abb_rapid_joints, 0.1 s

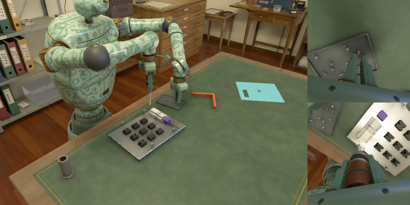R joints 120 16 -98 103 -106 101 18, 453 -16 200, 0 0 -100, 58 -82 0, 38. L joints 111 25 -123 90 -101 72 92, 546 145 32, 0 0 -100, 79 -61 0, 8. Torso joints 229. Base. Camera 930 -903 775, -38 73 -57, 89 45 -1
T_ROB_R: MoveAbsJ [119.7,16.1,-97.7,102.5,-106.1,100.7,18.5], vmax, fine, tool0;
T_ROB_R: g_MoveTo 37.7;
T_ROB_L: MoveAbsJ [111.4,25.0,-122.7,89.6,-101.0,71.9,92.3], vmax, fine, tool0;
T_ROB_L: g_MoveTo 8.4;
Set_torso [229.5];
Set_base [0.0,0.0,0.0];

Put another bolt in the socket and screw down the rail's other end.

T_ROB_R: MoveAbsJ [119.8,16.1,-97.6,102.5,-106.0,100.8,18.4], vmax, fine, tool0;
T_ROB_R: g_MoveTo 27.7;
T_ROB_L: MoveAbsJ [110.8,25.0,-122.8,89.5,-101.3,71.4,92.7], vmax, fine, tool0;
T_ROB_L: g_MoveTo 9.2;
